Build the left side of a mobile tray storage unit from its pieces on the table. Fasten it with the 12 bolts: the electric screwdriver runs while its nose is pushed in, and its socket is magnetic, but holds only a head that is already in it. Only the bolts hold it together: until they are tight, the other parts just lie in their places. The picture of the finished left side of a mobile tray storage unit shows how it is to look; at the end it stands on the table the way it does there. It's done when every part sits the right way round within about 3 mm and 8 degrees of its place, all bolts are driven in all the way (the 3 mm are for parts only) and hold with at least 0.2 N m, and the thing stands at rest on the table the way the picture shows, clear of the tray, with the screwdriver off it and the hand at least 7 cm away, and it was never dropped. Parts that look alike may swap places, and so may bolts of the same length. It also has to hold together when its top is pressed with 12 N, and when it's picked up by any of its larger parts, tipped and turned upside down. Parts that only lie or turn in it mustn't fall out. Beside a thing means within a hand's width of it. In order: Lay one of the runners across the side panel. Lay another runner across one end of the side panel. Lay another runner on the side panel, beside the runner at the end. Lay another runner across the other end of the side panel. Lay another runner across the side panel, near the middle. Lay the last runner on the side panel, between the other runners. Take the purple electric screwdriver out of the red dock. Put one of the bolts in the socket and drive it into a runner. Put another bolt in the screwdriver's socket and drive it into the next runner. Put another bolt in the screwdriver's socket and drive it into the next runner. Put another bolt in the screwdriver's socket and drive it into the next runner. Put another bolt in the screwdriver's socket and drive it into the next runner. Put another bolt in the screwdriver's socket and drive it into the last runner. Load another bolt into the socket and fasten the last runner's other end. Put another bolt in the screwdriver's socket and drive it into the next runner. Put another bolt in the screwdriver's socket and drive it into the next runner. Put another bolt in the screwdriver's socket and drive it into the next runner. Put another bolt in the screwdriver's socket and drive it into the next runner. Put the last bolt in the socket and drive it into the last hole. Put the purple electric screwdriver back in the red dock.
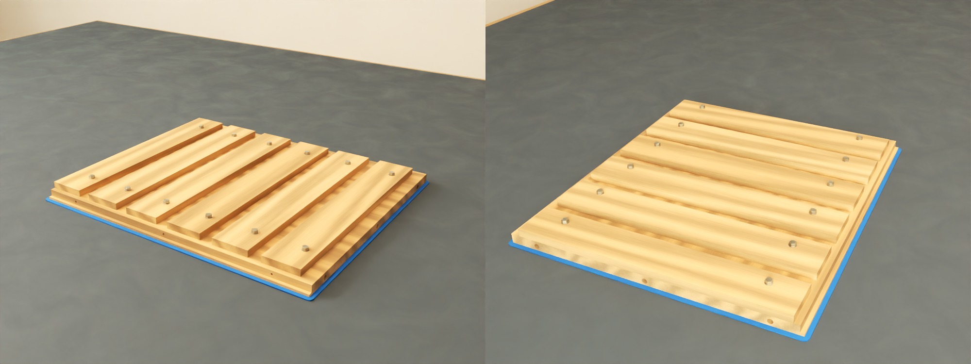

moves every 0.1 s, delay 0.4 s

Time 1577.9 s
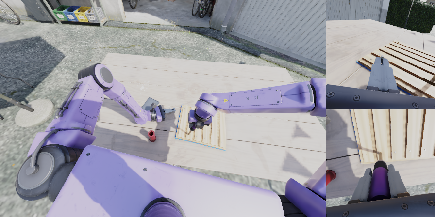C559 R539635304502600500599498486030e602533273 L518655339595511530530500405002e438569325

hold
hold
hold
hold
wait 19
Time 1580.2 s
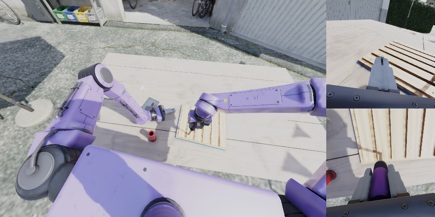C559 R539635304502600500599498485030e602533273 L518655339595511530530500405002e438569325

hold
hold
hold
hold
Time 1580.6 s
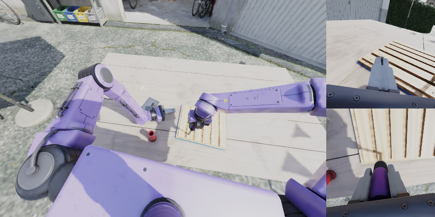C559 R539635304502600500599498485030e602533273 L518655339595511530530500405002e438569325

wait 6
R501502500
R501500500
R500496500
R499491501
R496482506
R491472514
R483467528
R475468540
R469470548
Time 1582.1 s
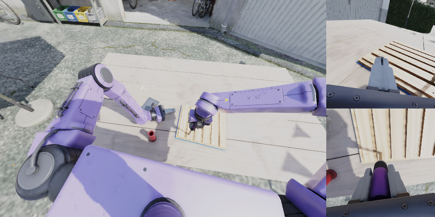C559 R539634304502600500599498485030e602532272 L518655339595511530530500405002e438569325

R467471551
R467470550
R469471548
R472474542
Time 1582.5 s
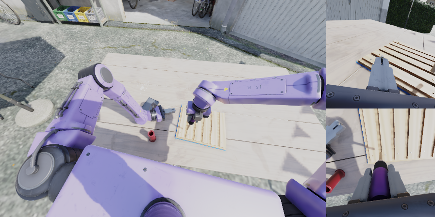C559 R533624313502600500599498485030e596530276 L518655339595511530530500405002e438569325

R477478536
R483485526
R489489517
R495494509
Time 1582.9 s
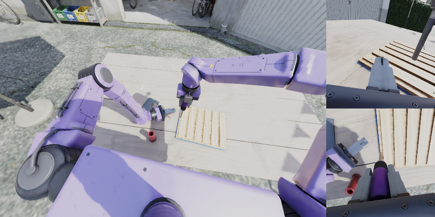C559 R523614330503600500599497485030e584530282 L518655339595511530530500405002e438569325

R498497503
hold
hold
hold
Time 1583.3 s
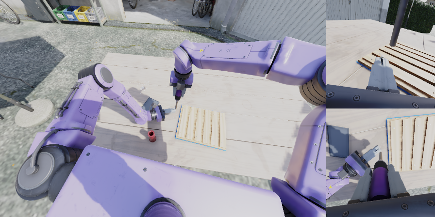C560 R517609338502600500599498485030e578531285 L518655339595511530530500405002e438569325

hold
hold
hold
hold
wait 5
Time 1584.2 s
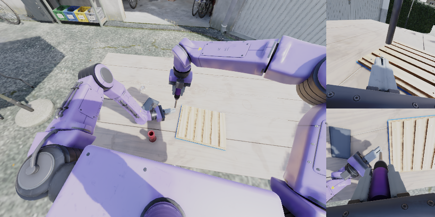C559 R517609339502600500599498485030e577531285 L518655339595511530530500405002e438569325

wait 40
R501501500
R501504501
R501510502
R501515503
R501516503
R501513502
R500510501
R500508500
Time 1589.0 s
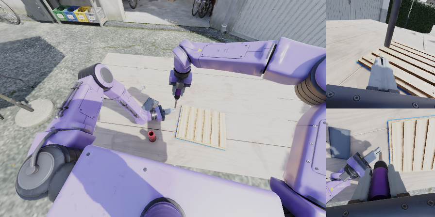C559 R517612340502600500599498485030e577532286 L518655339595511530530500405002e438569325

R500507500
R500506500 L500498500
R500506500
R500505500
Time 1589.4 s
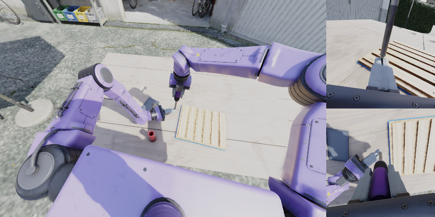C559 R517616340502600500599498485030e577534287 L518655339595511530530500405002e438569325

hold
R500504499
hold
hold
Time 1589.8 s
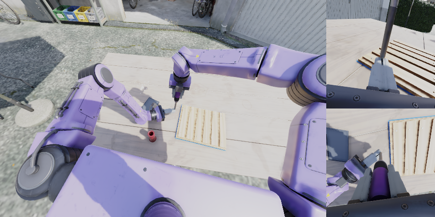C560 R517617340502600500599498485030e577535287 L518655339595512530530500405002e438569325

R500501499
R500500499
R500498499
R500498499
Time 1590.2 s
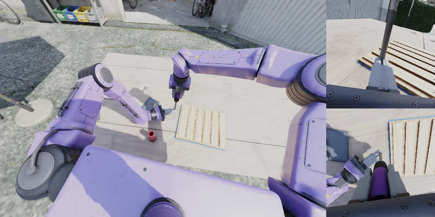C559 R517617340502600500599498485030e577535287 L518655339595511530530500405002e438569325

R500498499
hold
hold
hold
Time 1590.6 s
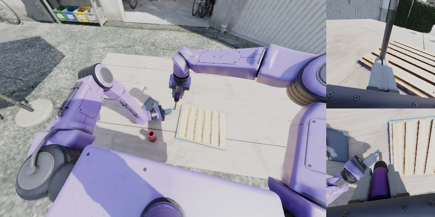C559 R517617340502600501599498485030e577535287 L518655339595511530530500405001e438569325

hold
hold
hold
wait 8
L500500500500500500519
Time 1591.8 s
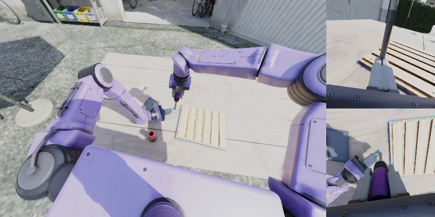C559 R517616340502600501599498485030e577535287 L518655339595511530530500405001e438569325

hold
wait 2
R500495500 L496499498
R501488499 L488496495
R503486491 L483487494
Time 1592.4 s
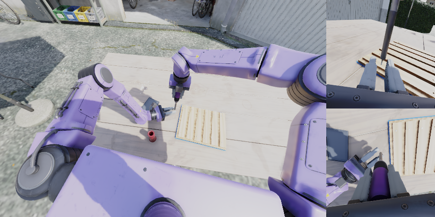C559 R517617340502600500599498485030e577535287 L518655339595511530530500405020e438569325

R506493476e514487488 L484475495
R510506460 L491470497
R514516449 L497478498
R516521445
R515523445
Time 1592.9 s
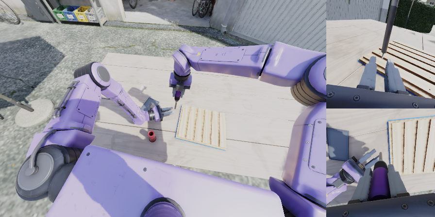C560 R518613338502600501599498485030e579532285 L514652337595511530530500405020e434565324

R513522449
R511518455
R509513464
R507509474
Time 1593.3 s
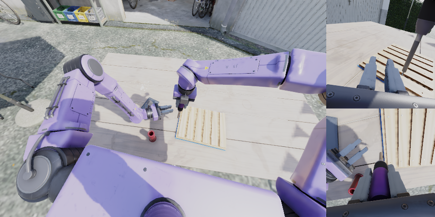C559 R522620321502600501599498485030e588530280 L513646337595511530530500405020e432560324

R504506484
hold
hold
hold
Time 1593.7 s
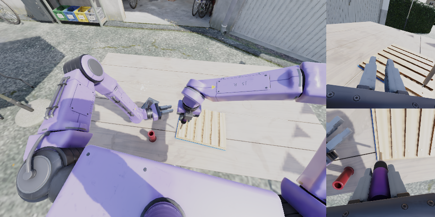C559 R526625308502600501599498485030e593530277 L513646337595511530530500405020e433561324

hold
hold
hold
hold
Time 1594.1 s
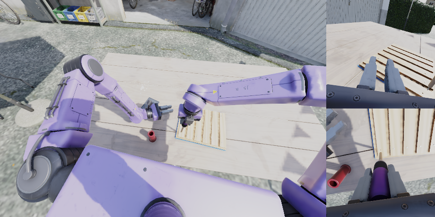C559 R526626306502600500599498485030e594530276 L513646337595511530530500405020e433561324

hold
hold
hold
hold
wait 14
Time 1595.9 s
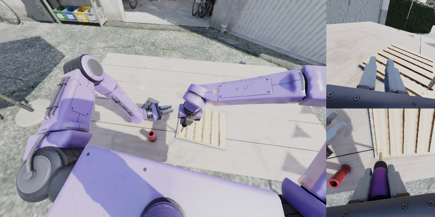C559 R526626306502600500599498485030e594530276 L513646337595511530530500405020e433561324

hold
hold
hold
hold
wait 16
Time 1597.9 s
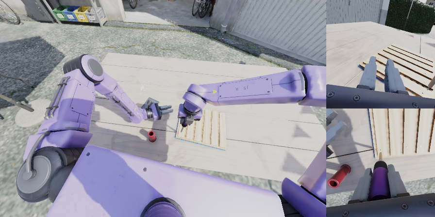C559 R526626306502600500599498485030e594530276 L513646337595511530530500405020e433561324

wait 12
R500501500
R500502501
R500506502
R500509503
R501511502
R501510501e497502503
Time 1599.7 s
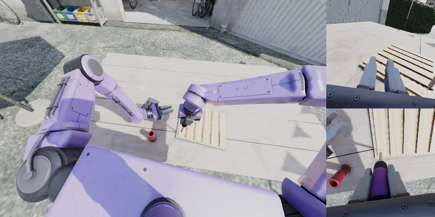C559 R526626306502600500599498485030e594530277 L513646337595511530530500405020e433561324

R501507500
R500505500
R500504500
R500504500
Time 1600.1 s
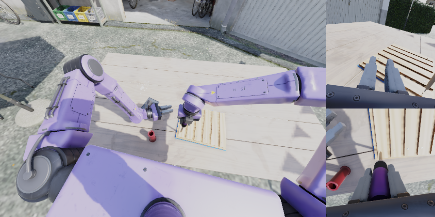C559 R526630307502600500599498485030e593531278 L513646337595511530530500405020e433561324

hold
R500501500
hold
hold
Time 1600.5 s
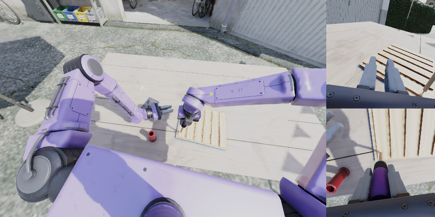C559 R526632307502600500599498485030e592532279 L513646337595511530530500405020e433560324

hold
hold
hold
hold
hold
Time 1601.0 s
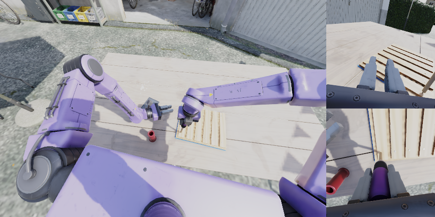C559 R526632307502600500599498485030e592532279 L513646337595511530530500405020e432560324

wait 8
R500500500
R500501500
R500503500
R500504499
R500505499
R500506500
hold
R500505500
hold
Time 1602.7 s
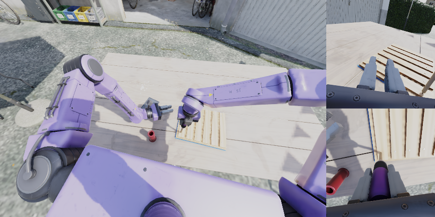C559 R526633307502600500599498485030e592532280 L513646337595511530530500405020e433560324

hold
hold
hold
hold
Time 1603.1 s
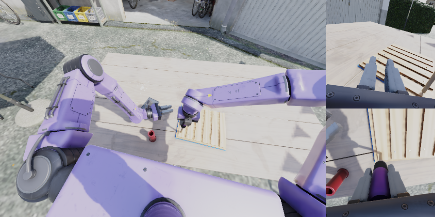C559 R526634307503600500599498485030e592533280 L513646337595511530530500405020e433560324

R501504500
hold
hold
R500504500
